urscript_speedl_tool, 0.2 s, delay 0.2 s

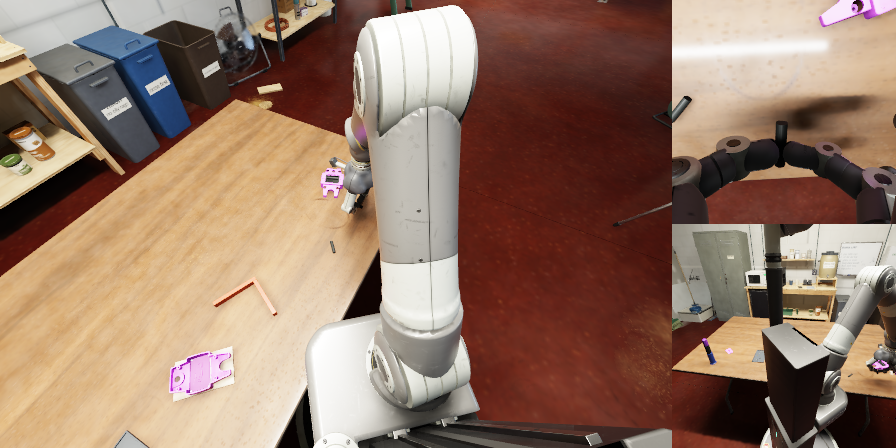R 71 694 556, 1 100 0, 57 -1 82, 3, tips 0 -17 157, 30 106 171, 0 9 159, -30 105 171. Base. Camera 779, 0 82 57, 100 0 0

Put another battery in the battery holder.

speedl(in_tool([0.077, 0.012, -0.007, -0.01, -0.04, 1.14]), a=5)
rq_move(254)
set_thumb([0.000, 0.006, 0.000])
set_index([0.000, 0.000, 0.000])
set_middle([0.000, 0.000, 0.000])
set_ring([0.000, 0.000, 0.000])
set_base([0.000, 0.000, 0.00])
